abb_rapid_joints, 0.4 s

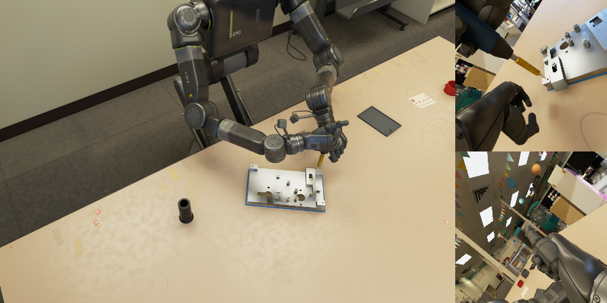R joints 44 15 -31 68 127 -44 -2, 589 11 242, -23 97 12, 97 21 16, 0, tips 66 94 79, 21 35 71, 5 30 66, -11 26 62, -27 39 74. L joints 52 11 -57 82 13 -78 37, 580 35 42, 8 19 -98, -97 24 -3, 5, tips 17 -32 106, 18 -62 108, 6 -43 74, -10 -40 66, -21 -39 59. Torso joints 272. Base. Camera 1072 -720 1057, -54 35 -77, 54 84 0
T_ROB_R: MoveAbsJ [44.1,14.8,-30.8,68.0,127.1,-43.8,-1.8], vmax, fine, tool0;
T_ROB_R: g_MoveTo 0.0;
T_ROB_R: Set_thumb [66.4,94.3,79.5];
T_ROB_R: Set_index [21.4,34.9,71.2];
T_ROB_R: Set_middle [4.8,29.7,66.4];
T_ROB_R: Set_ring [-11.2,25.9,61.8];
T_ROB_R: Set_little [-27.4,38.9,73.5];
T_ROB_L: MoveAbsJ [51.9,11.3,-57.3,82.5,13.0,-77.9,36.6], vmax, fine, tool0;
T_ROB_L: g_MoveTo 5.3;
T_ROB_L: Set_thumb [17.0,-32.3,106.4];
T_ROB_L: Set_index [18.1,-61.7,108.4];
T_ROB_L: Set_middle [6.5,-43.4,74.2];
T_ROB_L: Set_ring [-9.6,-40.5,65.8];
T_ROB_L: Set_little [-20.9,-39.1,59.4];
Set_torso [272.2];
Set_base [0.0,0.0,0.0];

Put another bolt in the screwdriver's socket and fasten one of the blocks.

T_ROB_R: MoveAbsJ [44.0,14.7,-30.7,67.5,127.0,-44.2,-2.4], vmax, fine, tool0;
T_ROB_R: Set_thumb [64.3,95.6,80.0];
T_ROB_R: Set_index [21.6,35.3,67.6];
T_ROB_R: Set_middle [4.9,32.4,60.5];
T_ROB_R: Set_ring [-11.5,28.2,56.7];
T_ROB_R: Set_little [-27.6,39.3,71.0];
T_ROB_L: g_MoveTo 5.1;
T_ROB_L: Set_thumb [17.1,-32.3,106.4];
T_ROB_L: Set_index [18.1,-61.6,108.3];
T_ROB_L: Set_middle [6.4,-44.0,74.3];
T_ROB_L: Set_ring [-9.6,-40.5,65.9];
T_ROB_L: Set_little [-20.7,-39.1,59.5];
